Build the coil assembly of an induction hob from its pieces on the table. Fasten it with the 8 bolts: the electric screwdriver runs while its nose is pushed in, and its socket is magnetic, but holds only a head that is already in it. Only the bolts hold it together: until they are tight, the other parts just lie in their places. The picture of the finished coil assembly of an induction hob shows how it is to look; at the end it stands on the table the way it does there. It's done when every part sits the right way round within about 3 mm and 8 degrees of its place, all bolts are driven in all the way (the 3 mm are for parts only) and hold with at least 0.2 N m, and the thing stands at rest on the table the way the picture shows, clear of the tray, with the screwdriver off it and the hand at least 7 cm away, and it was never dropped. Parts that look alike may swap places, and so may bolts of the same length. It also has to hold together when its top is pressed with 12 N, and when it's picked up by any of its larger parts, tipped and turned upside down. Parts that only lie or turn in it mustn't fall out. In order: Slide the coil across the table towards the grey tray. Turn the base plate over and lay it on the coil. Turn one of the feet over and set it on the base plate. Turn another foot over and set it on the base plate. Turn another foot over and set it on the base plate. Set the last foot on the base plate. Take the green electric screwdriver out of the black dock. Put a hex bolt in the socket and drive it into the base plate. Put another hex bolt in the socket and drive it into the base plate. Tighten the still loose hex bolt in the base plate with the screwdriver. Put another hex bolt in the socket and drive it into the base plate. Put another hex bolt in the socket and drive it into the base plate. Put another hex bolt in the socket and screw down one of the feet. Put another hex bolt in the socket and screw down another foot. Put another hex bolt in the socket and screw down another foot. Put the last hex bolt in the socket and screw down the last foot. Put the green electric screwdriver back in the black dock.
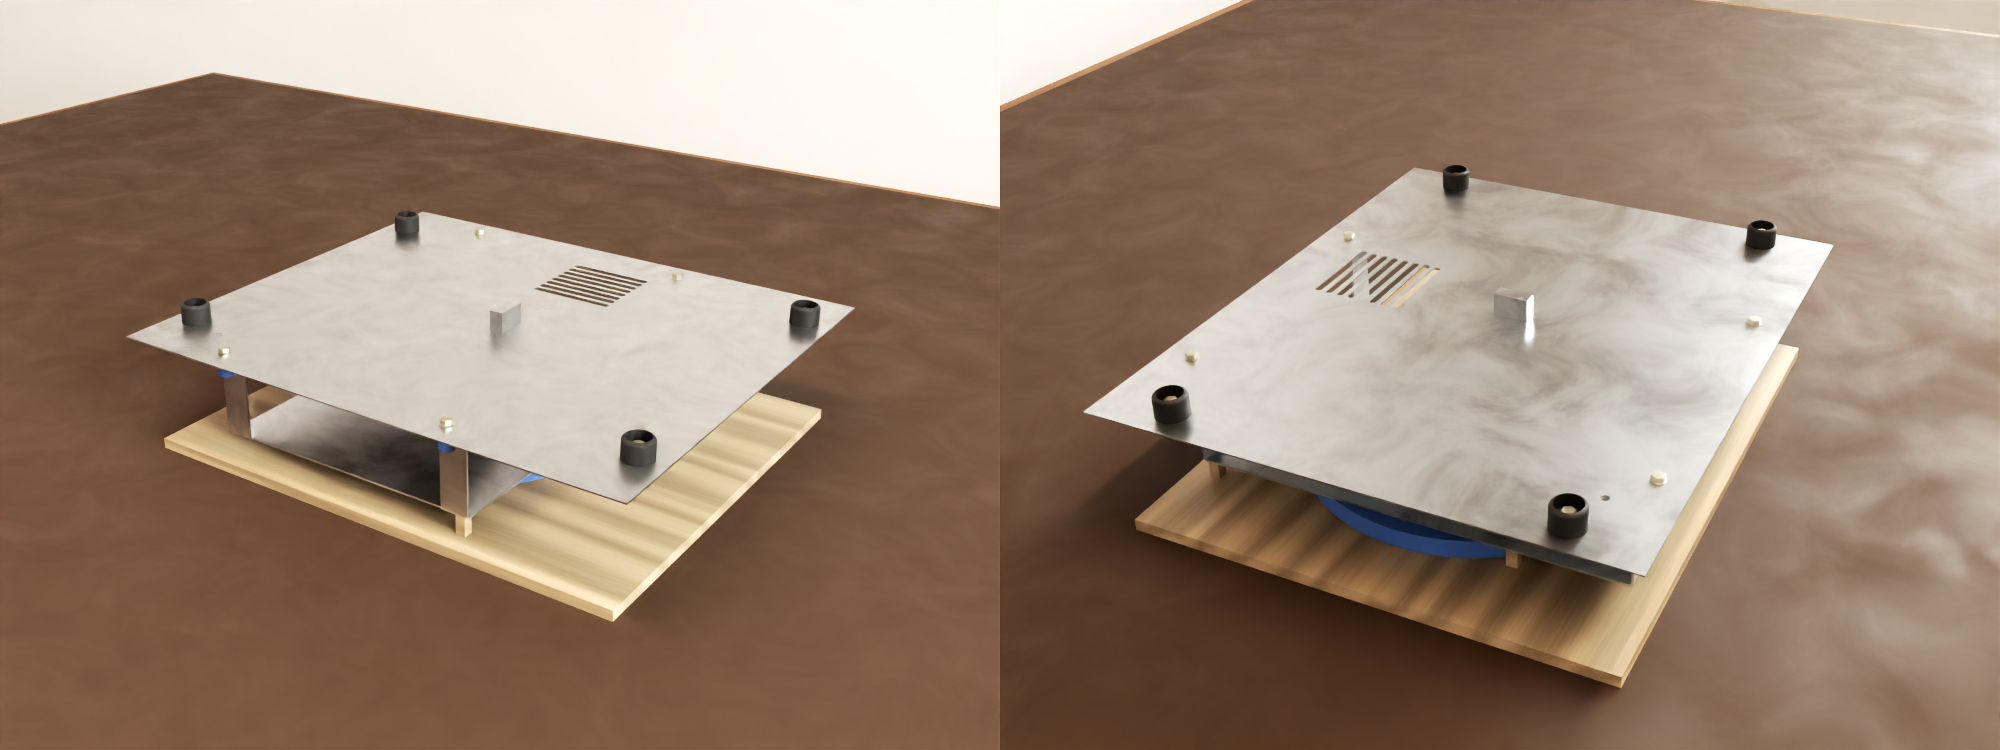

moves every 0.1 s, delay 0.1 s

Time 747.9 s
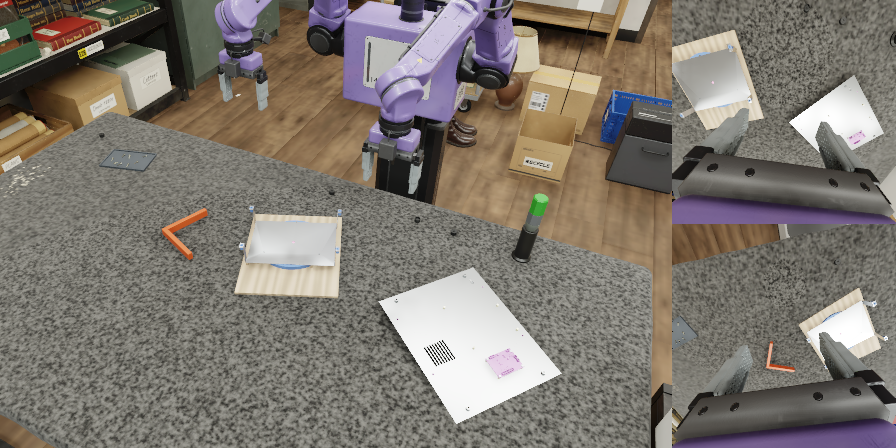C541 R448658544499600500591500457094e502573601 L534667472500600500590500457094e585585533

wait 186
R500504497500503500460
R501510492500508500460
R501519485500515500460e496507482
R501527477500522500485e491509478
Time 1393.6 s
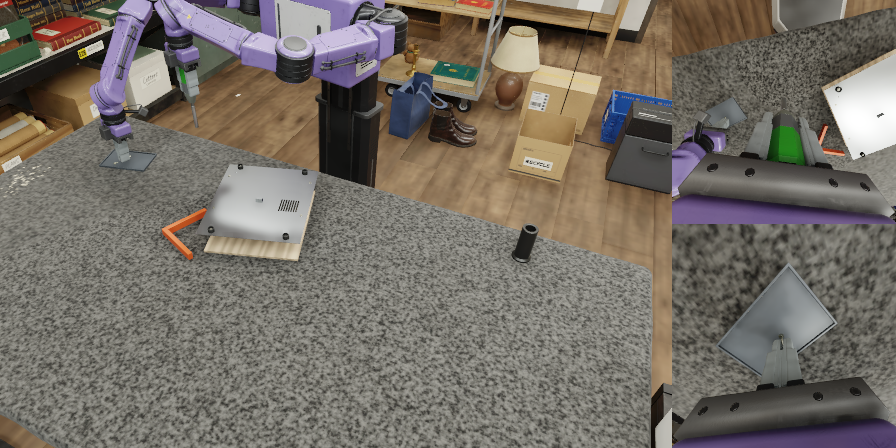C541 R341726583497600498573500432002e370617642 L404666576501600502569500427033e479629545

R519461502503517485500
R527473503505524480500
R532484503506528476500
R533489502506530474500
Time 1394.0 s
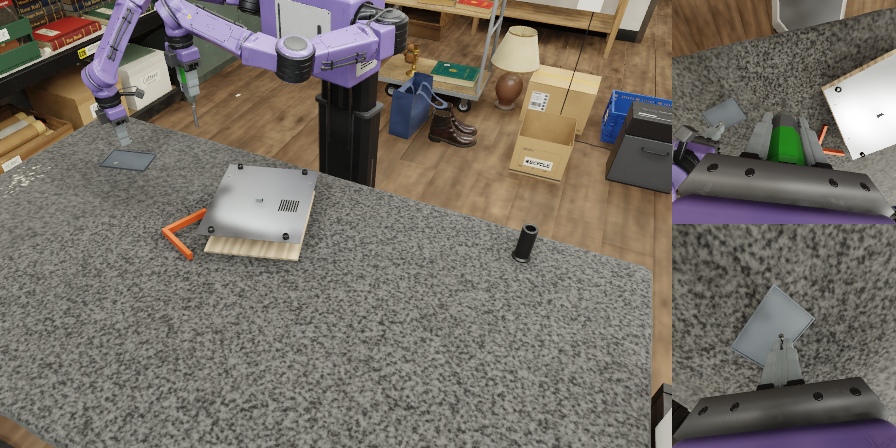C541 R346713584511599500560493420002e370612647 L404666576501600502569500427033e479629545

R534490502506529473500
R535491502505528472500e496513509
R538491501504526470500
R541492501502524467500
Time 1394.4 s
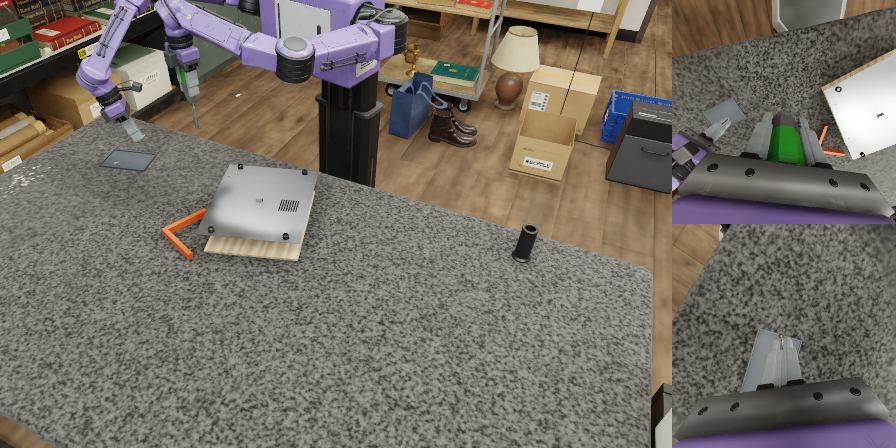C541 R358709584540592497525486404002e370613647 L404666576501600502569500427033e480629545

R542493500500522466500
R542493500499521465500
R542493499498521465500
R541493499497521465500
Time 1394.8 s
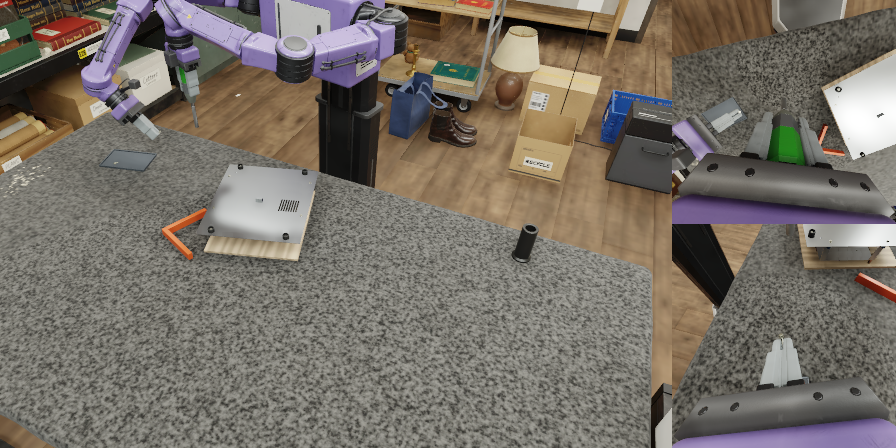C541 R372707584569570483492484402002e368620653 L404666576501600502569500427033e480629545

R539493499496522466500
R537493499495523467500
R537492497495523469500
R538493493495521471500
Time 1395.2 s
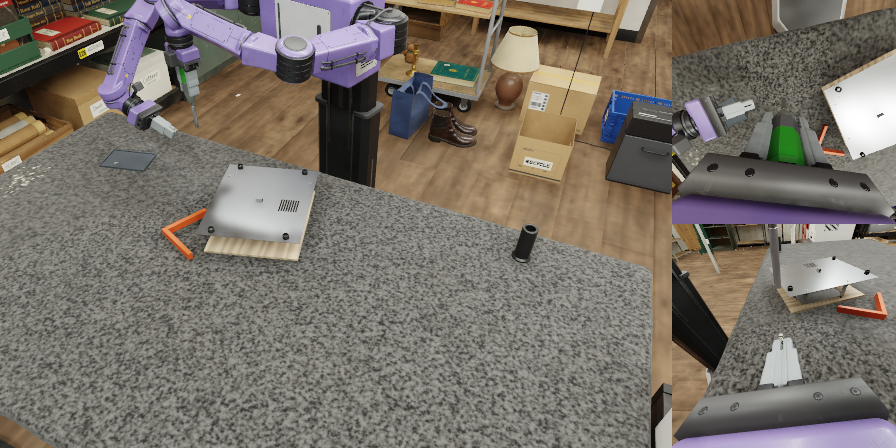C541 R385704584584537461462489408002e367628661 L404666576501600502569500427033e480629545

R536494488496516478500
R533498485498510487500
R525499485
R519501488
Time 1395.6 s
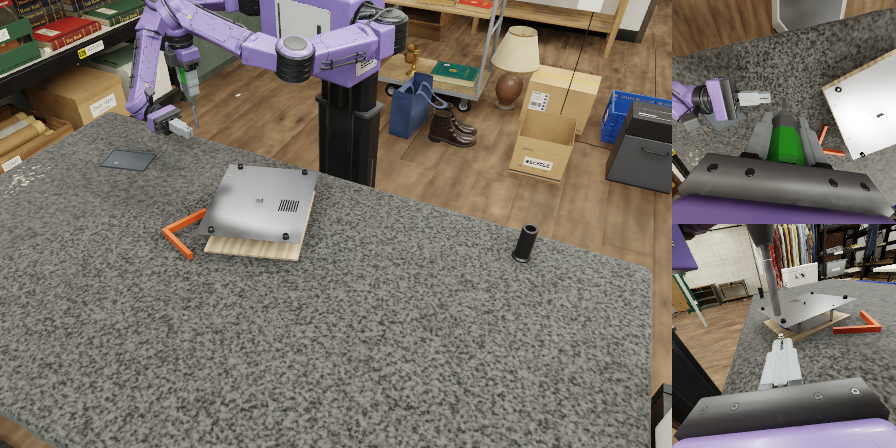C541 R398702580581511443442499418002e368633665 L404666577501600502569500427033e480629545

R512500491
R510500494
R507499496e500503501
hold
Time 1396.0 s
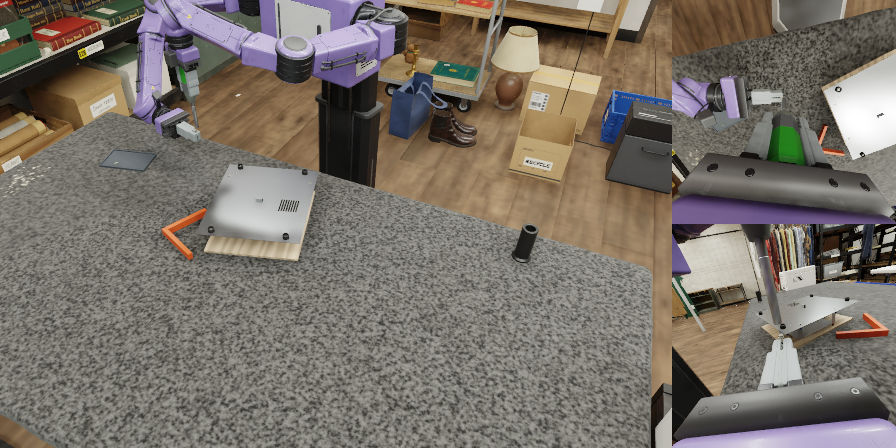C541 R403703576580510441441499419002e368634663 L404666576501600502569500427033e480629545

hold
hold
hold
hold
hold
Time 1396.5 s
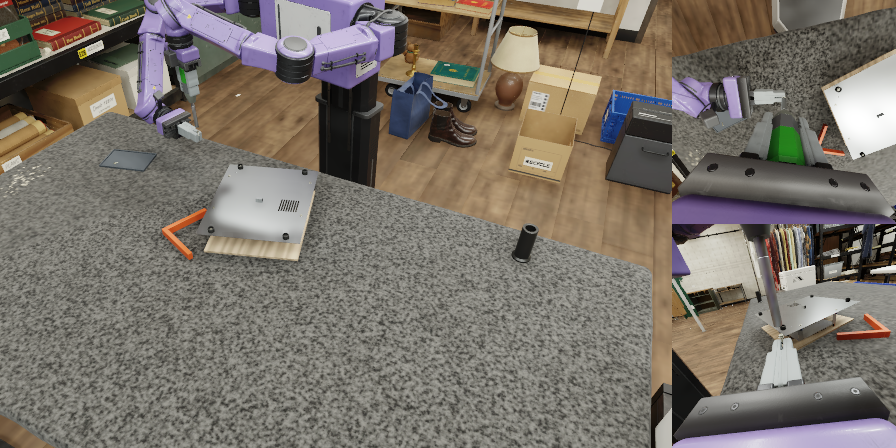C541 R404702576580510441441499419002e368635664 L404666576501600502569500427033e479629545

hold
hold
hold
hold
hold
R500500500500500500509
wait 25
L499501501
L499503501
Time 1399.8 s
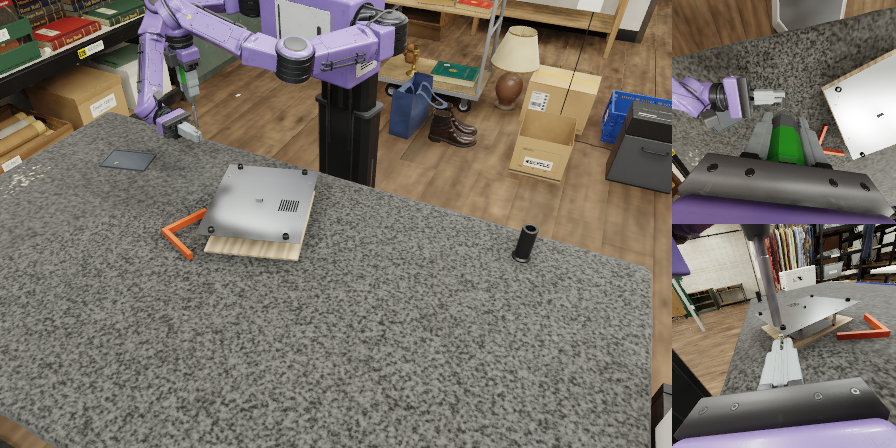C541 R404703576580510441441499419002e368635664 L404666576501600502569500427033e479629545

L499504501
L499504501
L500503501
L500502500
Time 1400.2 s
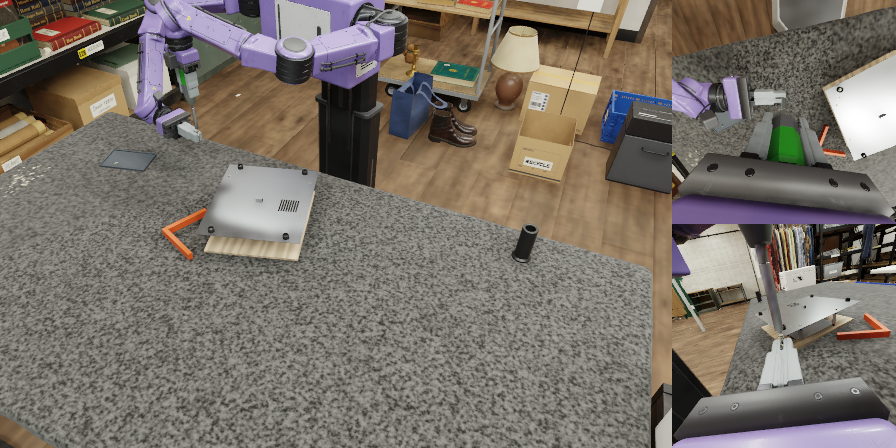C541 R404703576580510441441499419002e368635664 L403668577501600501569500427033e479630545

L501502500
L500502499e500505501
L500502500
L500502500
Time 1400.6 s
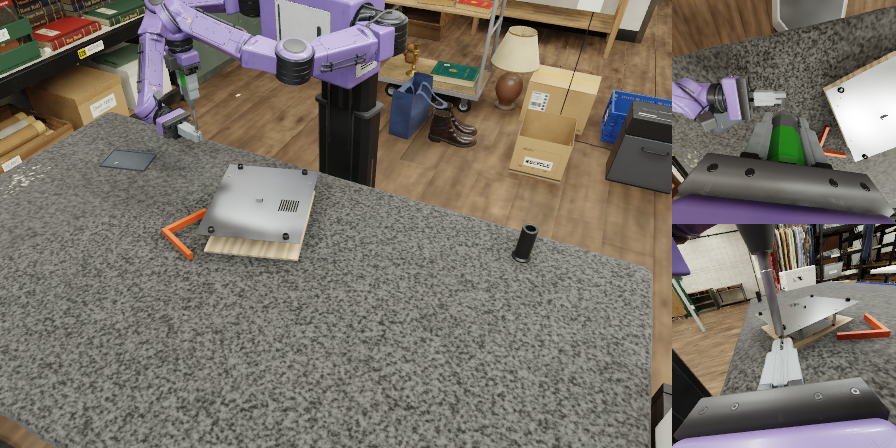C541 R404702576580510441441499419002e368635664 L403669577501600502569500427033e479631545

L501503500
L501502500
L501502500
R500498500500500499509 L501502500
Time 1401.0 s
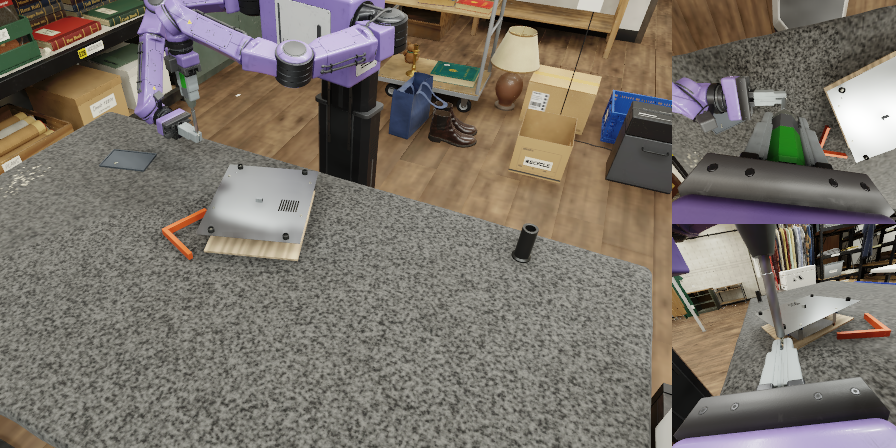C541 R404703576580510441441499419003e368634663 L403670577501600502569501427033e479632546

L501503500
hold
R501500500 L501502500
R501499500 L501502500
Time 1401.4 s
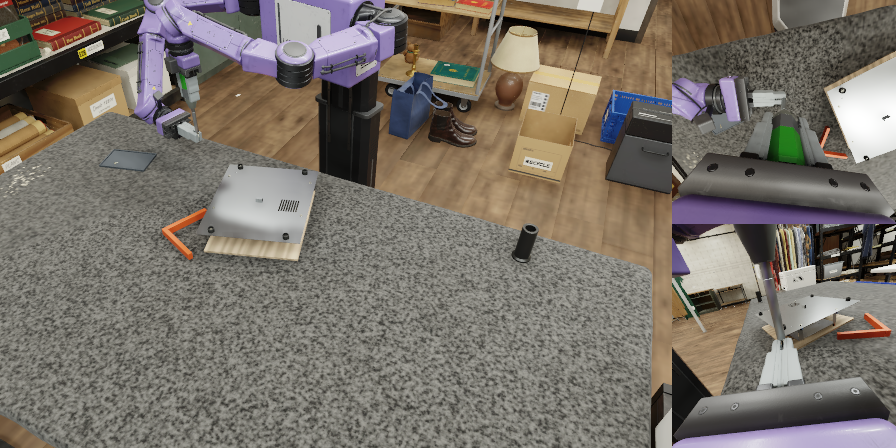C541 R404703576580510442441500419003e368634663 L403671577501600502569500427033e479632545

L501503499
R500498500499500500500 L501503498
hold
L502502498
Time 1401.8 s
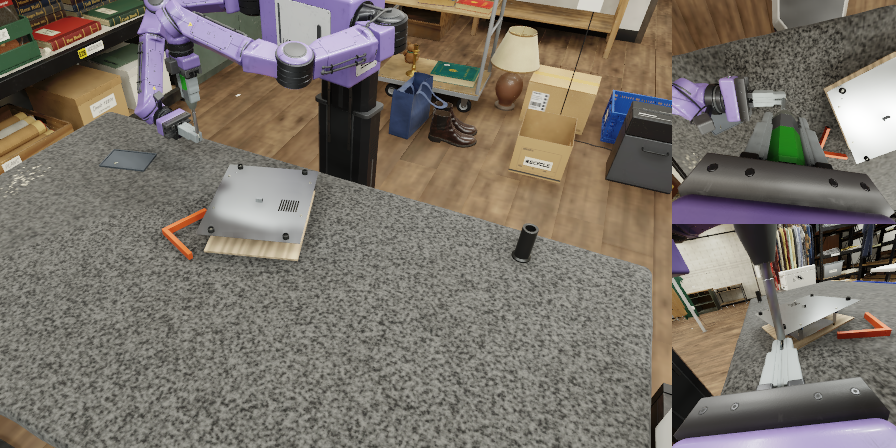C541 R404703576580510441441500419003e368634663 L403671576501600502569501427033e480632545

L503502500
hold
L502502502
L501501502
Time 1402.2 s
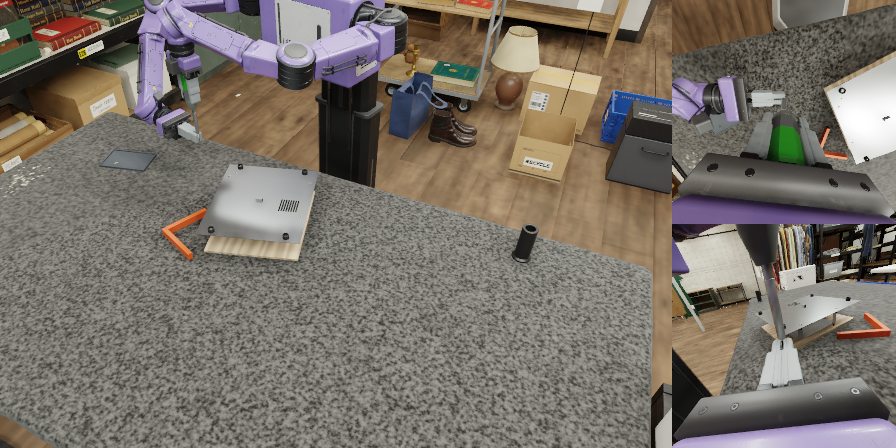C541 R404703576580510442441499419003e368634663 L404672576501600502569501427033e480633544

L500500502
hold
L500499500
L500498500
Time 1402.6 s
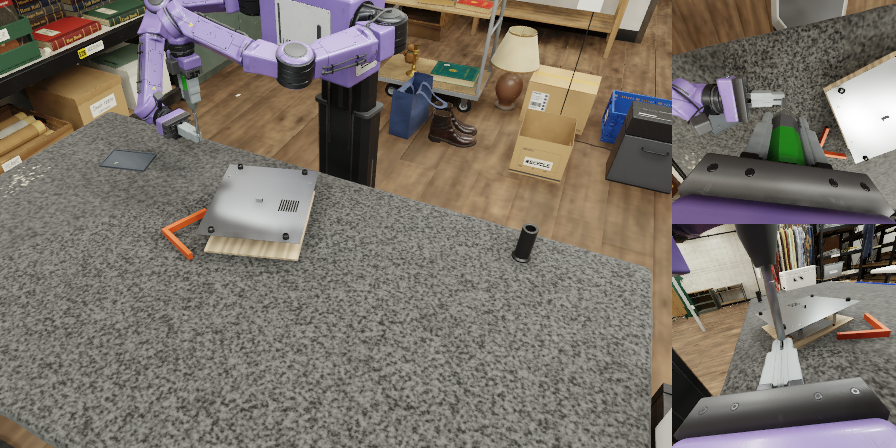C541 R404703576580510442441499419003e368634663 L404672576501600501569500427033e480632545

hold
hold
hold
hold
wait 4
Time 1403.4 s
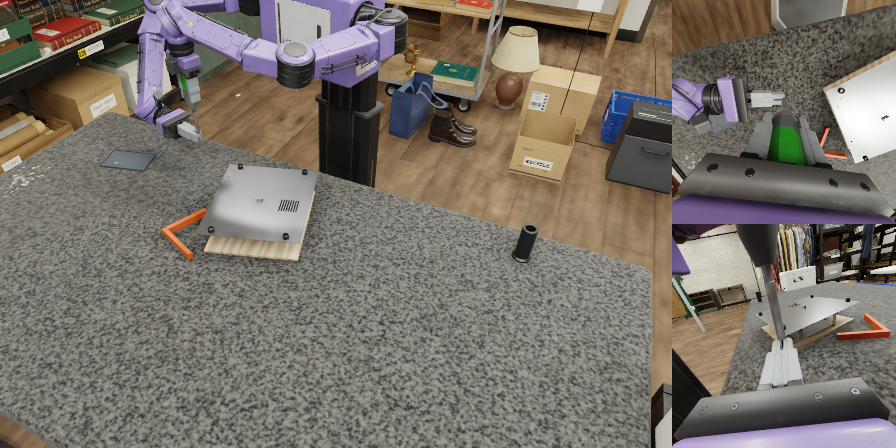C541 R404702576580510441441499419003e368634663 L404671576501600501569500427033e480632545

hold
L501498500
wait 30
R501500500500500500515
R501500500500500500509
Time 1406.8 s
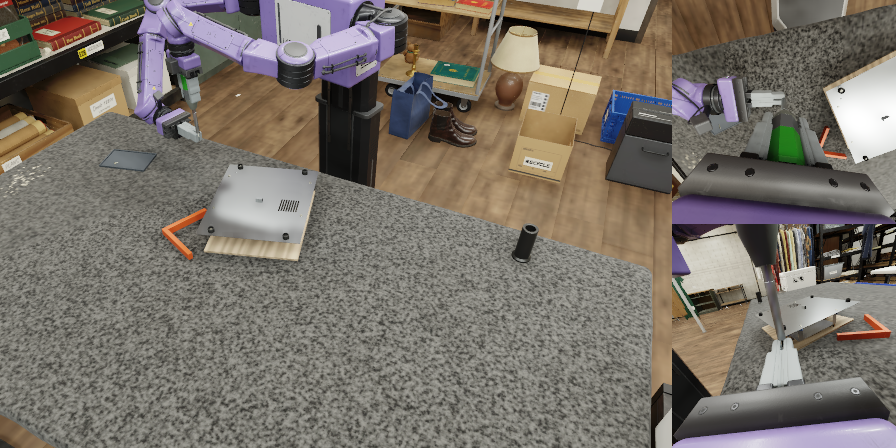C541 R404702576581510441441499419003e368634663 L404671576501600501569500427033e480632545

hold
L500499500
hold
R500500500
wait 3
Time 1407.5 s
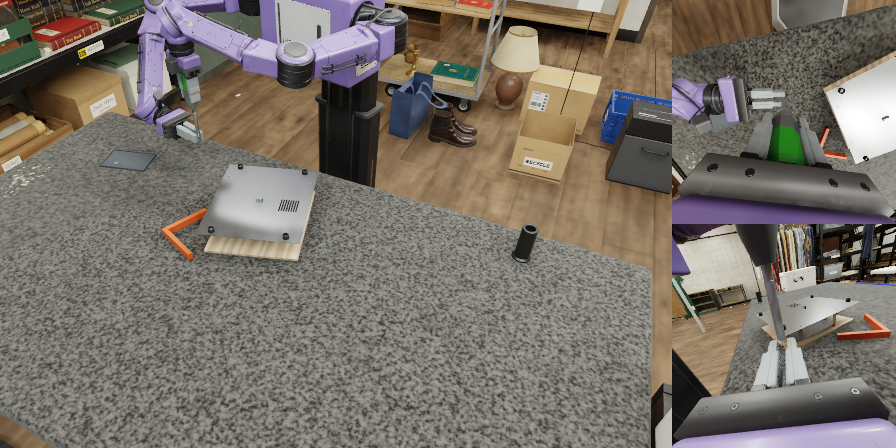C541 R404703576581509441441499419012e368634663 L404671576501600502569500427033e480632545

hold
hold
hold
hold
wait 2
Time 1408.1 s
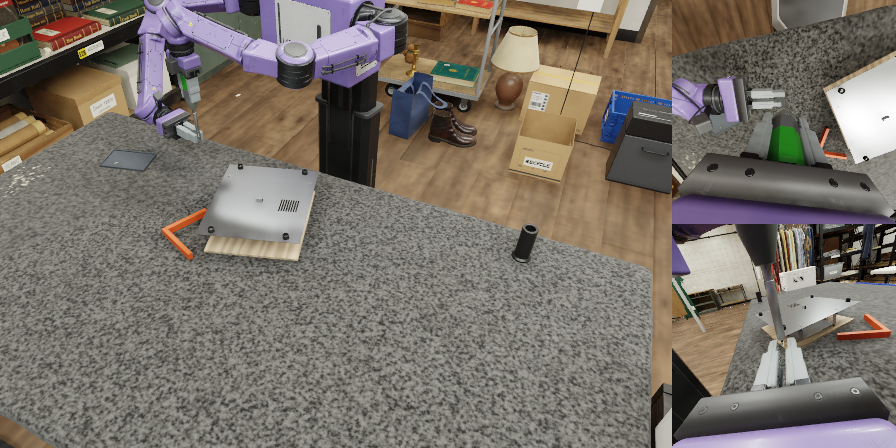C541 R404703576581509441441499419012e368634663 L404671576501600502569500427033e480632545

hold
L501497500
R499499501 L501494501
R497499503 L501489501
R492499506 L505486499e502495497
R486500511 L515487495
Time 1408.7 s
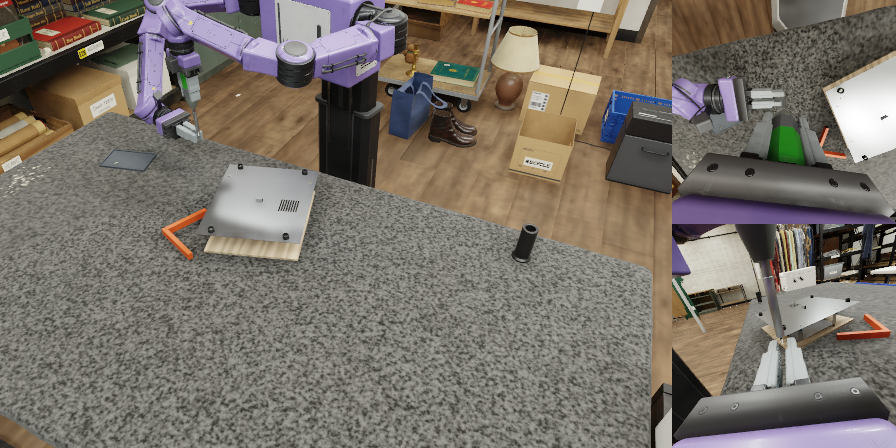C541 R404702576580509441441499419012e368634664 L404670576501600502569500427033e480631545

R481500514e501500511 L528491490
R478501516 L542496485
R479500515498499503500 L552498481e538501461
R484499511493496508500 L558499479
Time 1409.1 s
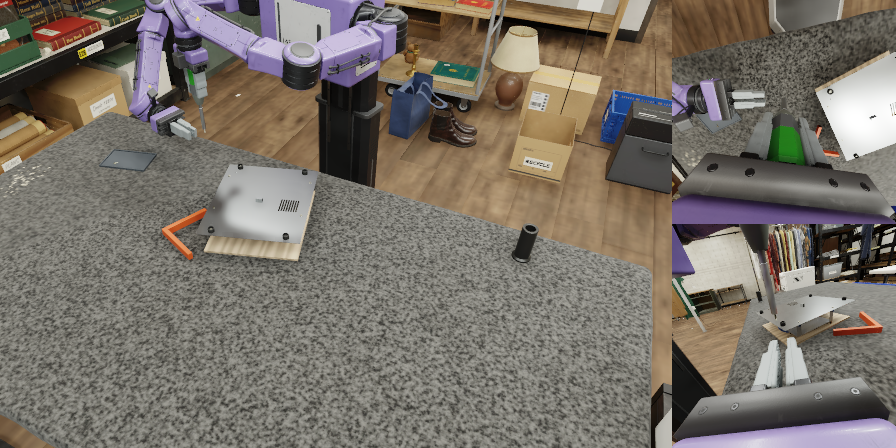C541 R399702580580510441441499419012e368634667 L410667574500600501569501427033e486630537

R487499506487493514500 L561499479e548502463
R489498502481490520500e499497495 L562499480
R487499501478488524500 L563500480e554502471
R486497501475486526500 L562500479
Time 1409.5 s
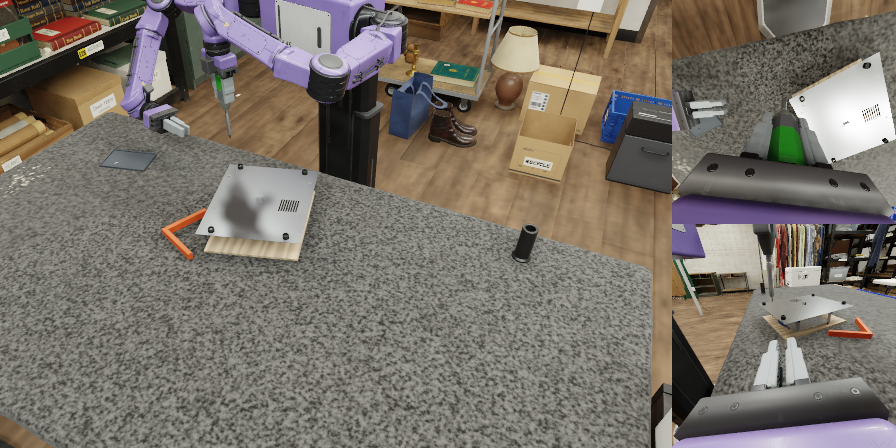C541 R392703584583514445448481417012e368635668 L432667566500600501569501427033e502631524

R486500502475485526500 L562504479e559504479
R487499502474485526500 L560505480
R486500501474484526500 L559505481e561506489
R486500502474483525500 L558505481
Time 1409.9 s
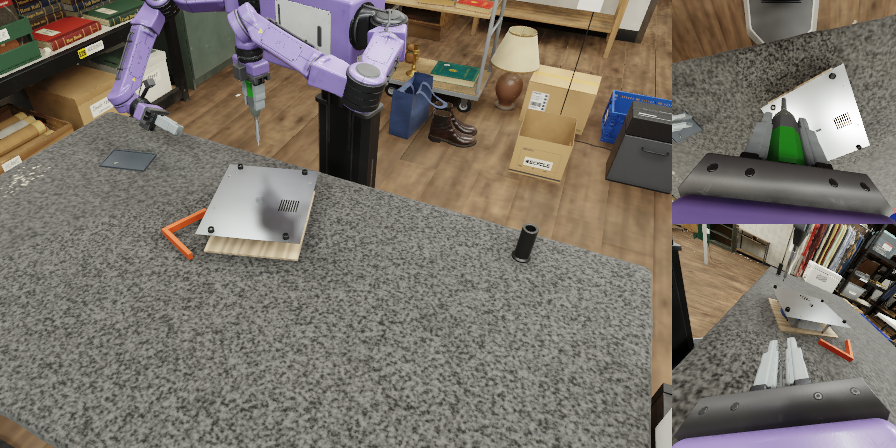C541 R387702584585526454475443422012e368633666 L453668559500600501569501427033e523633516

R485502502474481524500 L556505481
R486503502475481523500 L550504483e558503502
R485503502475480523500 L542503486
R485503502475480523500 L531502490
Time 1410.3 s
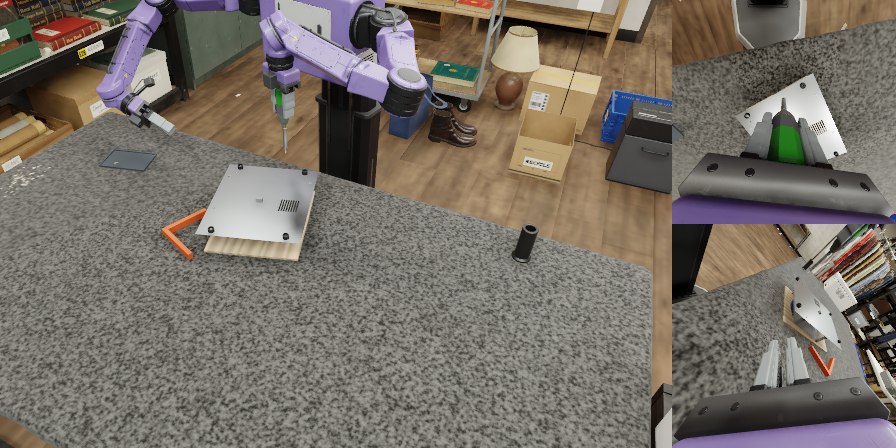C541 R382702585585538463511419442012e368631664 L472669552500600502569501427033e545634514

R484502502475479523500 L522503494
R484502502475478522500 L513504497
R483502502476476521500 L508505498
R483503501477475520500e500501495 L504505498
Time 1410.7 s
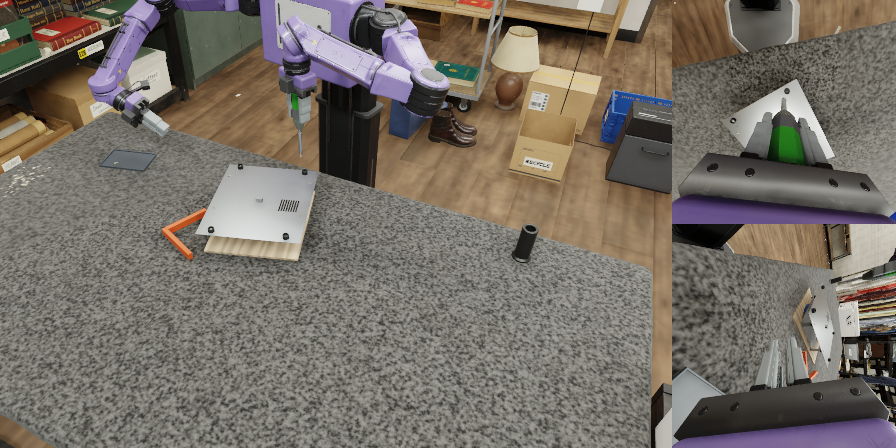C541 R377703586581551470545414476012e368630663 L481671549501600502569501427033e556634516

R483503501477474520500 L502504499
R483503501477474520500 L502504500
R483502501477474520500 L501503500
R483502501478473519500 L501504500
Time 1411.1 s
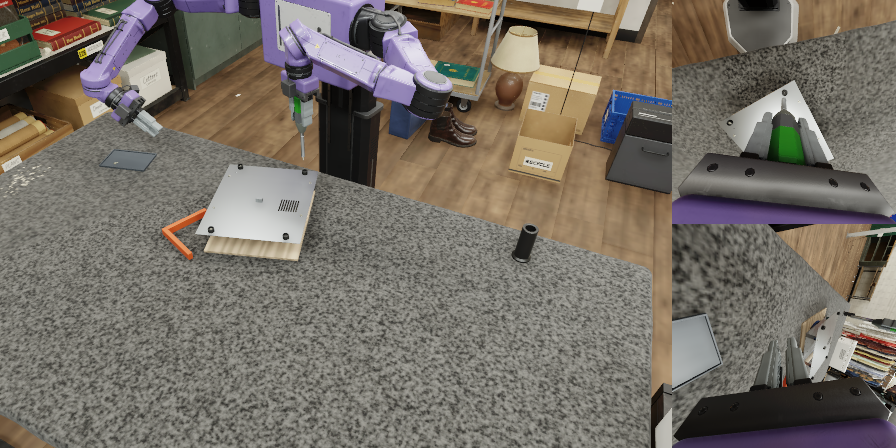C541 R371705586575563478566427517012e367630661 L482673548501600502569500427033e558636516

R483502501479471518500 L501504500
R483502501481470517500
R483502501482469517500
R483502502482469517500
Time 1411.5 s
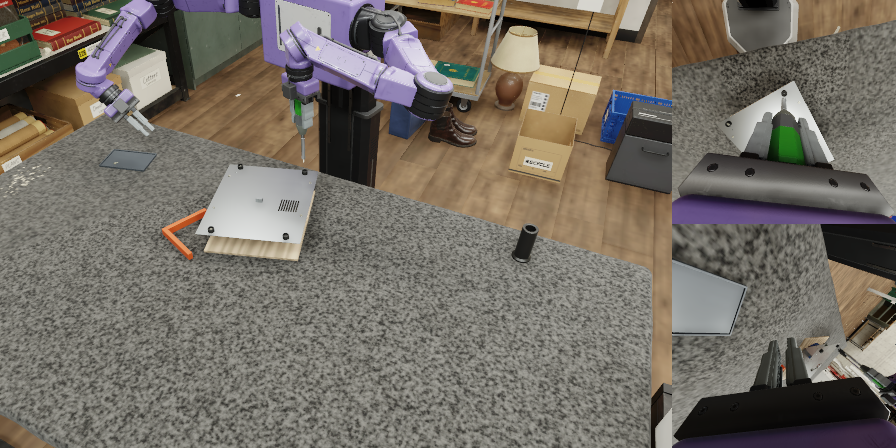C541 R364705587566574485567452556012e367629660 L483674548501600502569500427033e558637517

R483502501482469517500
R483501501483468516500
R483501501484467516500e500501501
R482501501486466515500
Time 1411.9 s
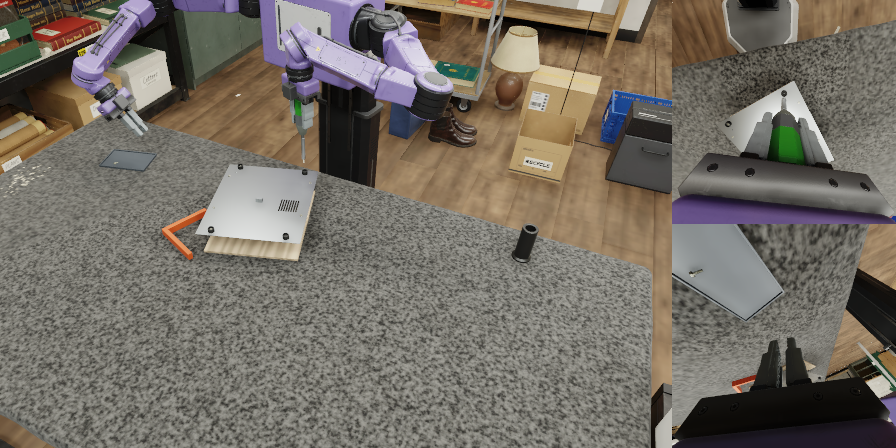C541 R358706587554584491546479586012e367628659 L483674548501600502569500427033e558637517

R482502501487466515500
R482501501488465515500
R482502501489465515500
R482503501490464514500
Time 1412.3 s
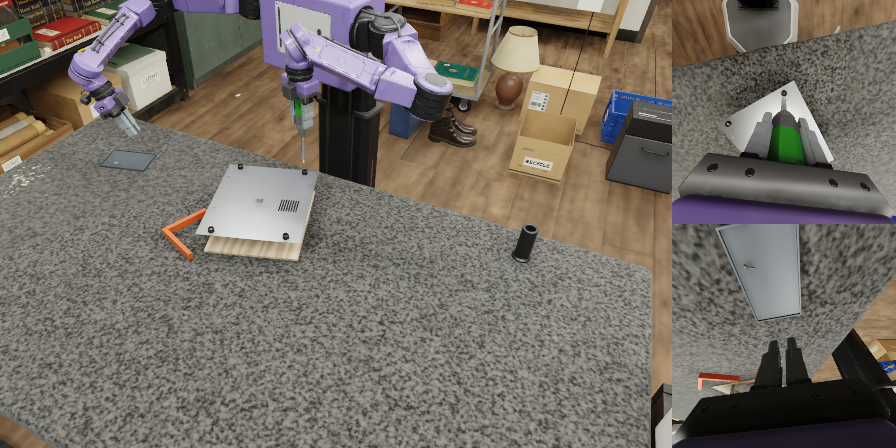C541 R352707587540591496508500600012e367629659 L483674548501600502569500427033e558637517

R481506501491464514500
R481509500492463513500
R481512500494463513500e500507498
R481513500496463513500
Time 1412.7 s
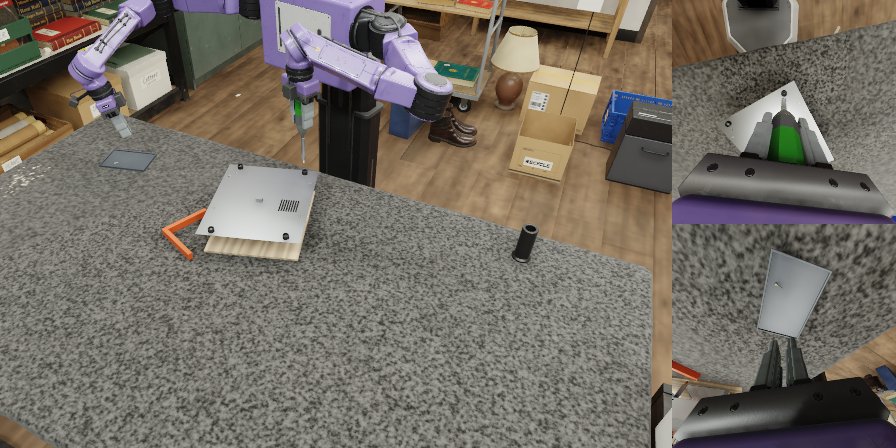C541 R345708588525597500464509593012e367629658 L483674548501600502569500427033e558637516

R481514501497464513500
R482513500497465512500
R485516500497470510500
R490521500498480507500
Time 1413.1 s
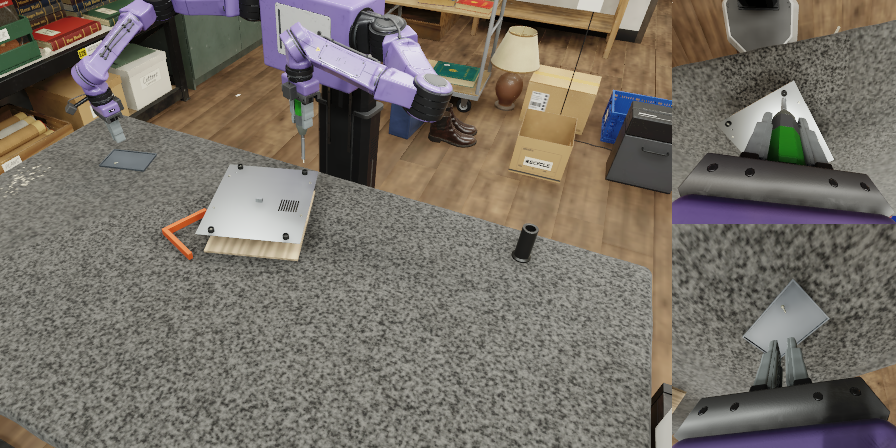C541 R339713587511599504430505571012e367631657 L483674548501600502569500427033e558638516

R494524500498490504500
R497521500499496502500
R499514500
R501509500
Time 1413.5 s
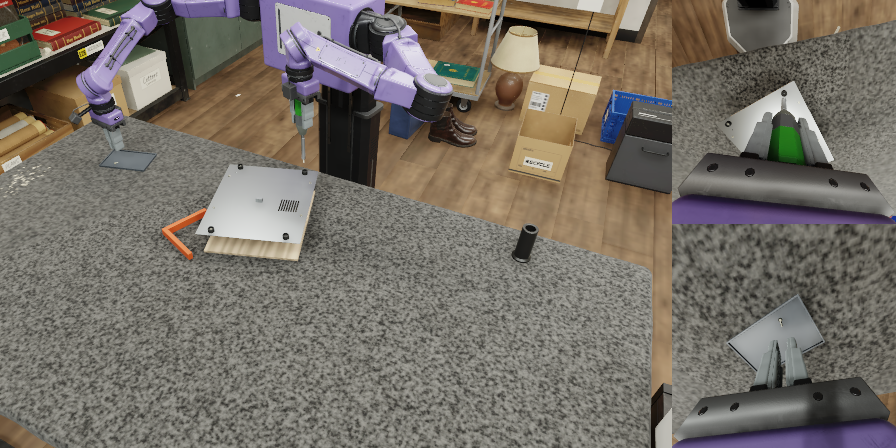C541 R336720587502600503415500553012e368634656 L483674548501600502569500427033e558638516

R501506500
hold
hold
hold
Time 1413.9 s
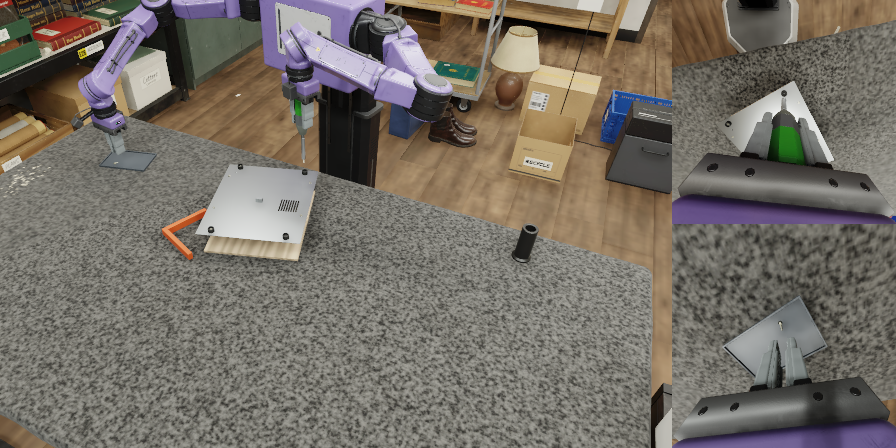C541 R336723587502600503415500552012e368635655 L483674548501600502569500427033e558638516

R500500500
hold
hold
hold
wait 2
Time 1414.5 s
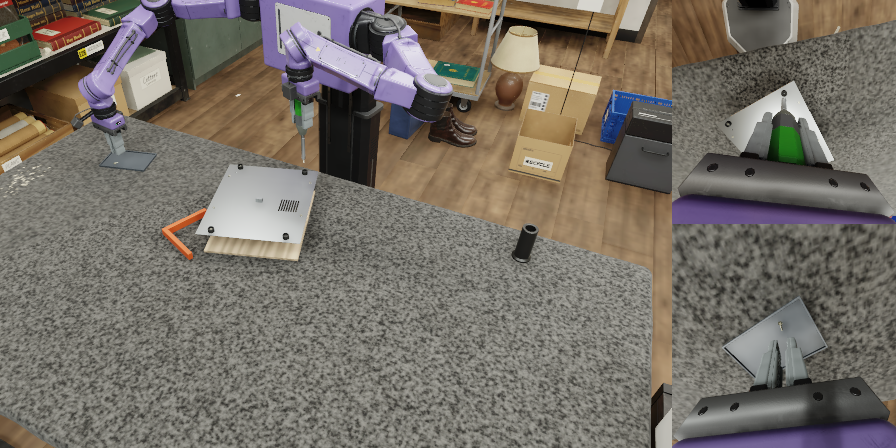C541 R336723587502600503415500552012e368635655 L483674548501600502569500427033e558638516

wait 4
L500500501
L500503501
L501505501
L501506501
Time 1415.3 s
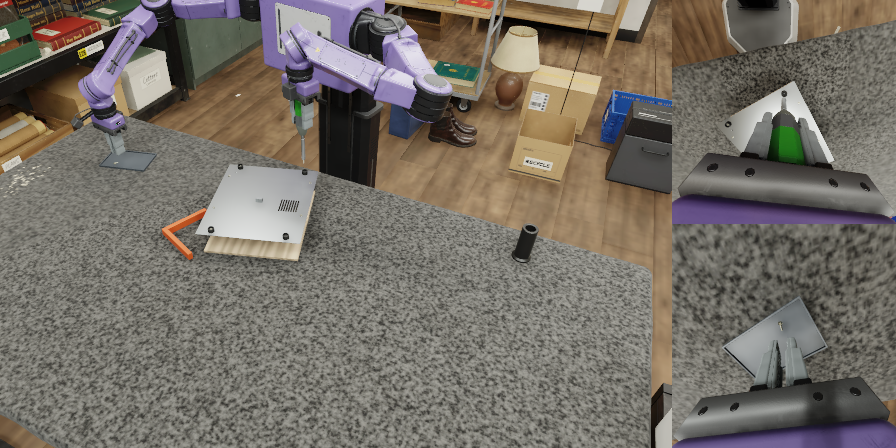C541 R336723587502600503415500552012e368635655 L483675549501600502569500427033e558638516

L501505501
L501505501
L501506501
L501506501
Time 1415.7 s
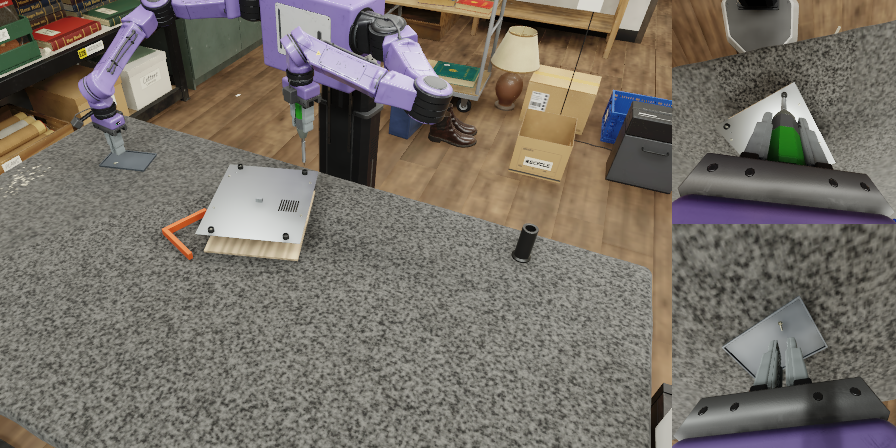C541 R336723587502600503415500552012e368635655 L483677549501600502569500427033e558639517

L501506501
L501506500
L501506501
L501506501
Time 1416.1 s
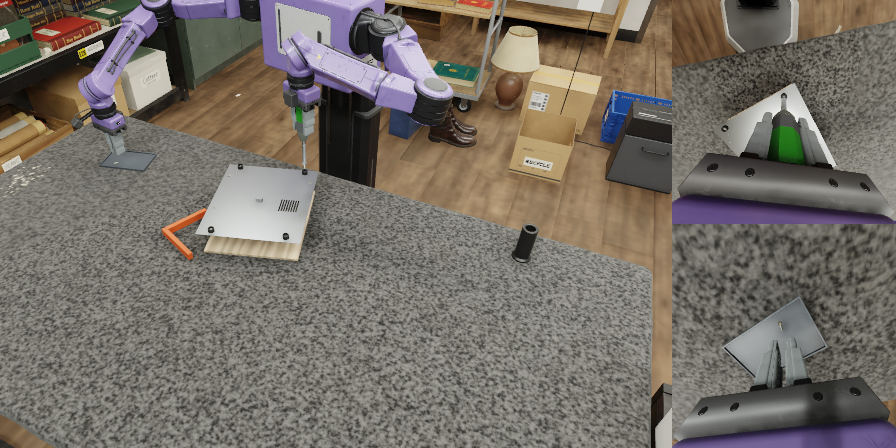C541 R336723587502600503415500552012e368635655 L483680549501600502569500427033e559640517

L500505501
L500503500
L500502500
L500501500
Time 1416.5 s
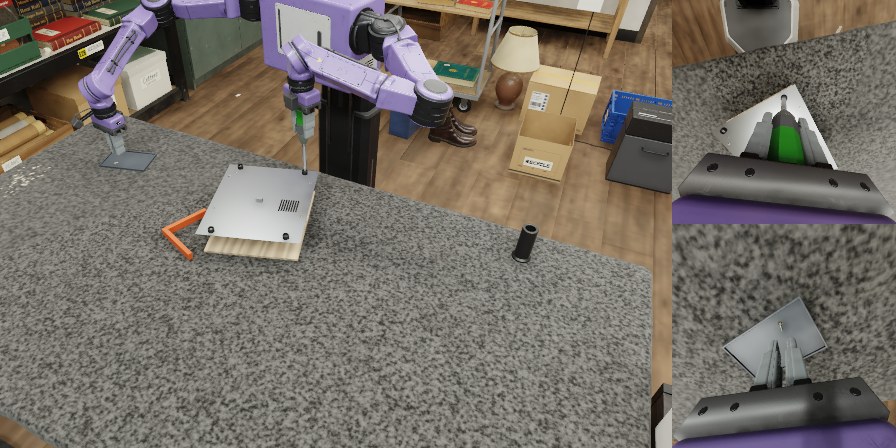C541 R336723587502600503415500552012e368635655 L483682549501600502569500427033e559641517

L500501500
L500501500
L500501500
L501502500
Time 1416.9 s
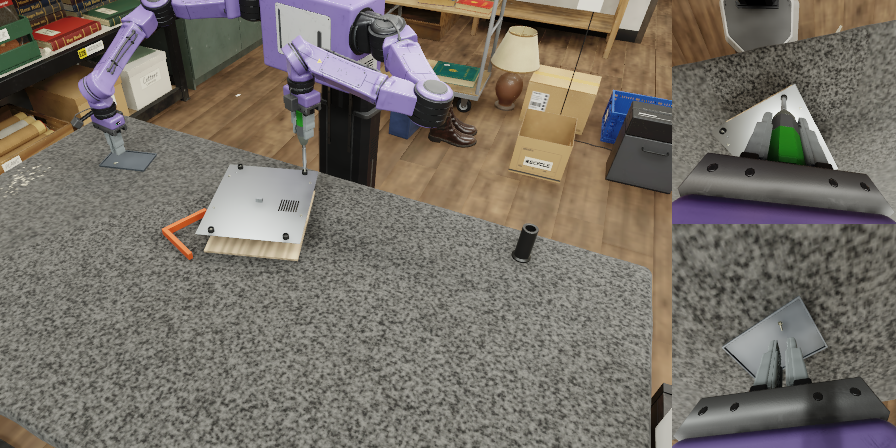C541 R336723587502600503415500552012e368635655 L483683549501600502569500427033e560642517

L501502501
L501502501e499505501
L500503502
L500504501
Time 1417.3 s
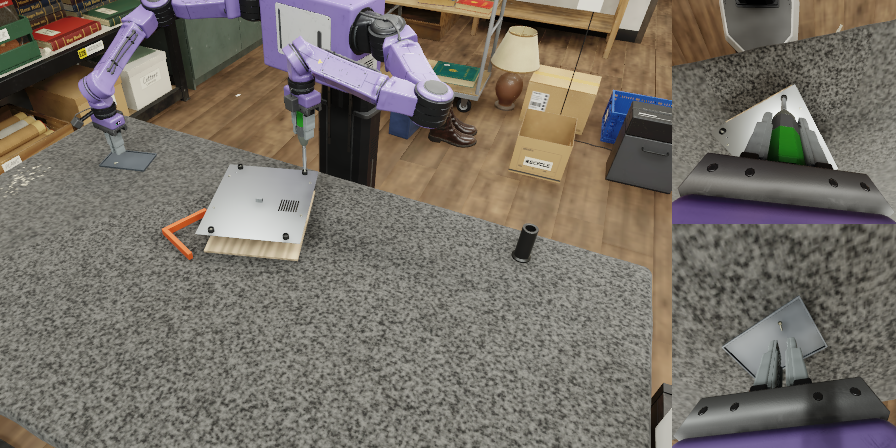C541 R336723587502600503415500552012e368635655 L484683549501600501569500427033e560642518

L499503501
L499503500
hold
L500502499
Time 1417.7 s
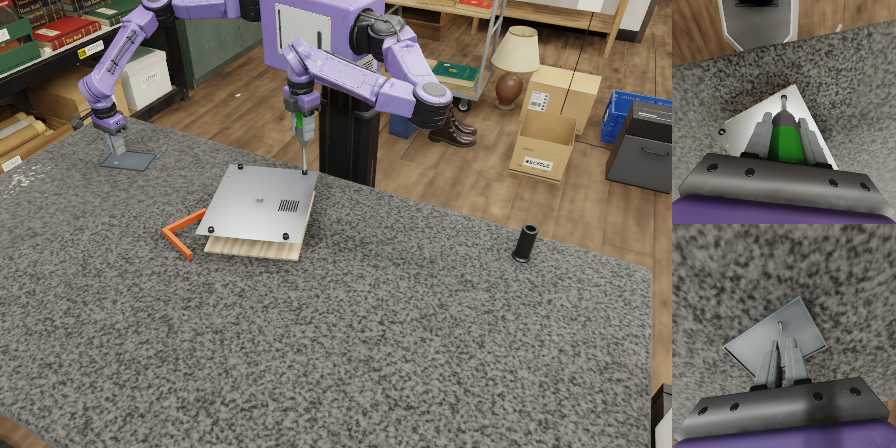C541 R336723587502600503415500552012e368635655 L483684549501600501569500427033e559643517

L501499498
hold
L502499500
L502499501
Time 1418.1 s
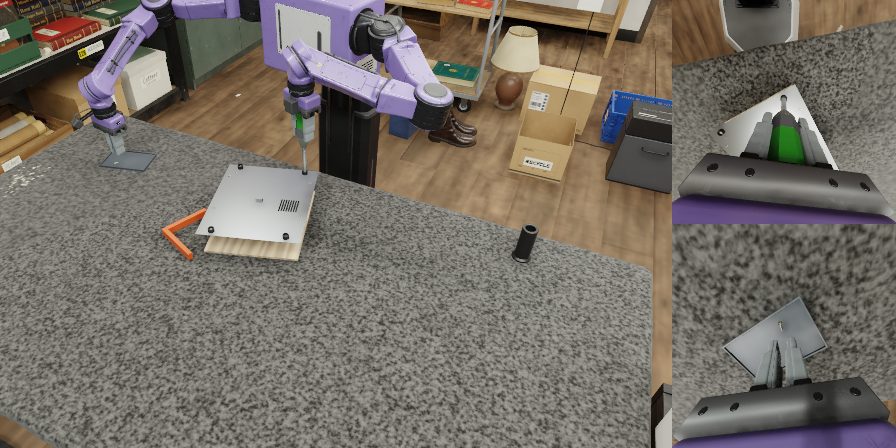C541 R336723587502600503415500552012e368635655 L483684549501600502569501427033e560644518

L501499502
hold
L499498502
L499498501
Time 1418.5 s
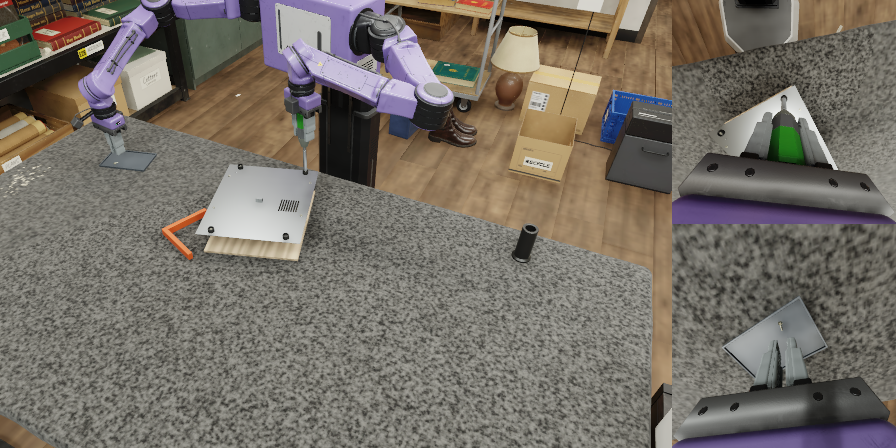C541 R336723587502600503415500552012e368635655 L484684549501600502569500427033e560644518

L499499500
L499499499
L500499499
L501498500
